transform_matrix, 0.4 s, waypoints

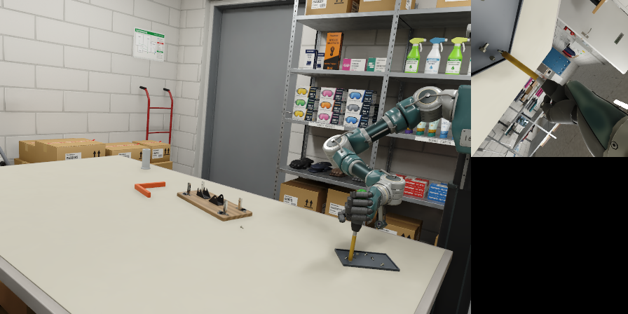R 590 -255 141, 63 -77 -9, 77 64 -9, 0, tips 35 64 102, 20 38 67, 5 37 67, -9 34 61, -23 33 58. Base. Camera 1483 64 420, -79 -58 -18, -60 79 9
matrix: -0.127 0.766 0.630 0.590 0.017 0.637 -0.771 -0.255 -0.992 -0.088 -0.094 0.141; gripper: 0.000; thumb: 0.035 0.064 0.102; index: 0.020 0.038 0.067; middle: 0.005 0.037 0.067; ring: -0.009 0.034 0.061; little: -0.023 0.033 0.058
base: 0.000 0.000 0.000

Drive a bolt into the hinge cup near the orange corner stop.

matrix: -0.129 0.766 0.630 0.589 0.020 0.637 -0.771 -0.255 -0.991 -0.087 -0.098 0.140; thumb: 0.034 0.065 0.102; index: 0.021 0.046 0.055; middle: 0.005 0.044 0.059; ring: -0.010 0.045 0.056; little: -0.022 0.040 0.049
